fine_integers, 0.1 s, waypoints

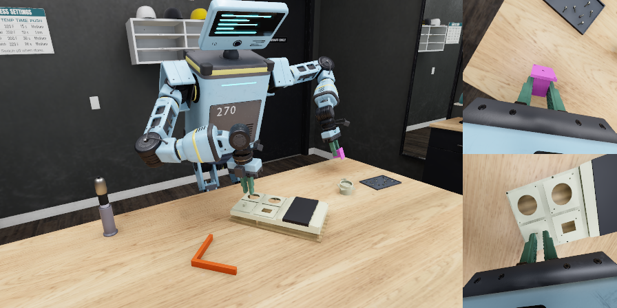R 435 -141 868, -6 17 -98, 85 52 3, 14. L 276 466 847, 30 13 -94, 35 -94 -2, 26. Base. Camera 1205 -585 1294, -85 42 -31, 46 89 -5
43517,-14138,86756,-14686,-26161,-1715,1358,27561,46589,84717,-29757,-5270,-5028,2569,0,0,0

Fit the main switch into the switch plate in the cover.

43727,-13494,87709,-14781,-25427,-2367,1358,28738,44637,85628,-30163,-3907,-4679,1284,-14,33,0
